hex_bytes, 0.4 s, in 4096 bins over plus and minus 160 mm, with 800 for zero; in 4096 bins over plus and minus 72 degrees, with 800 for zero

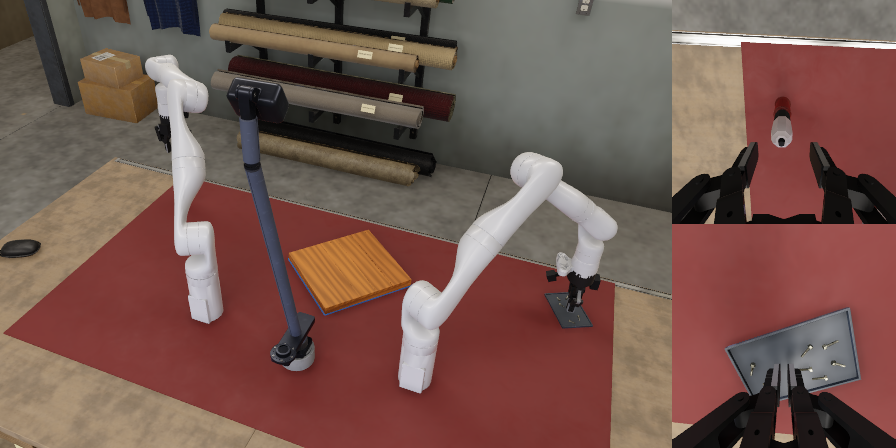R 744 1271 1296, 2 100 -1, 23 0 97, 8. L -565 1073 1872, 0 100 0, 94 0 -33, 57. Camera 2074, 1 60 80, 100 -1 0

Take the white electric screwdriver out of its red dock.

7B66BF7648216FC8FAE5480E7E9A22800800800546
